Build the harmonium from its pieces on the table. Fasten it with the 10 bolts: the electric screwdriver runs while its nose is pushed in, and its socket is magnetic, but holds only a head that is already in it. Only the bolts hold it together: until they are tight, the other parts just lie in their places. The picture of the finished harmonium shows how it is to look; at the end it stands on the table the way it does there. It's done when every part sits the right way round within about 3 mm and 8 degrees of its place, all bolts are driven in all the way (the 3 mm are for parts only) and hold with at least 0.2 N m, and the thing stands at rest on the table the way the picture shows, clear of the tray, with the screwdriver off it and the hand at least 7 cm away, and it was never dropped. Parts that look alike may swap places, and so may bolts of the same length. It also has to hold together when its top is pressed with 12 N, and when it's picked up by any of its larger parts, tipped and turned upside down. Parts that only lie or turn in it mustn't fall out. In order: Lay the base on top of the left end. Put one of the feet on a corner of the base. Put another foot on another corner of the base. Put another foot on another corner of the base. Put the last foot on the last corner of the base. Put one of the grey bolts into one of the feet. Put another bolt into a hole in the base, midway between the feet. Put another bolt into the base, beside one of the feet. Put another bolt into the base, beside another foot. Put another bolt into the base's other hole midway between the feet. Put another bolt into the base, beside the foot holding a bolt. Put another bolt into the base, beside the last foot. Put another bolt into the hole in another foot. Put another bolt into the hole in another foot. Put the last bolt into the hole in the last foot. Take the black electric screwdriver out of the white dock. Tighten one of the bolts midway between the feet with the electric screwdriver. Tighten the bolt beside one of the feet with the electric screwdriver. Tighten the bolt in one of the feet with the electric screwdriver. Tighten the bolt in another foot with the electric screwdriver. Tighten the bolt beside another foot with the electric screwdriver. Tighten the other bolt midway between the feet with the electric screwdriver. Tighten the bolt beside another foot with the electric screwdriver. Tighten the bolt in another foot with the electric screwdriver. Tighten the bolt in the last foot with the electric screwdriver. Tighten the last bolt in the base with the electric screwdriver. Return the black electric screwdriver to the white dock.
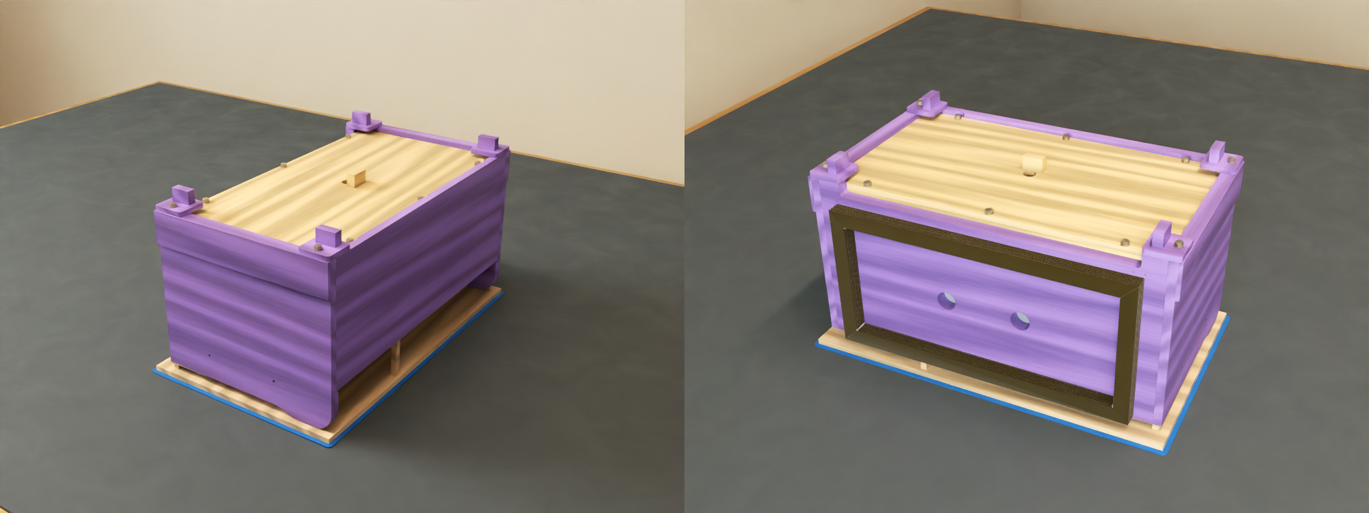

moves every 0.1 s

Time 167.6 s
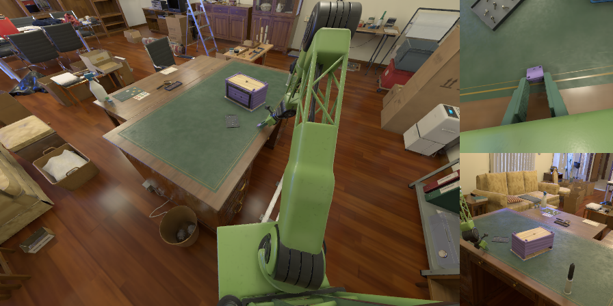C550 R554686462443578526545503589028e577531398 E495550

R500489500499498495500
R499489500497496490500
R498491500496495486500
R500495500496495484500
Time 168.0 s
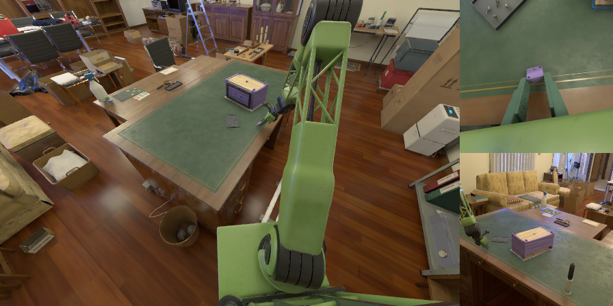C550 R554681462450584522542501591028e572526395 E495550

R500495500496495483500
R500496500496495484500
R499497501496495485500
R499498501496496486500
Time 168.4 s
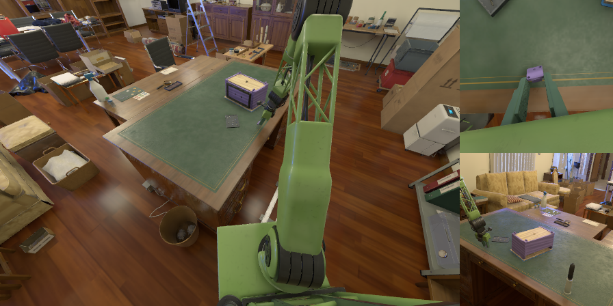C550 R554679462472595513533497594028e563522393 E495550

R499498501496496486500
R499499500497495486500
R499499500497495486500
R499498500496495486500
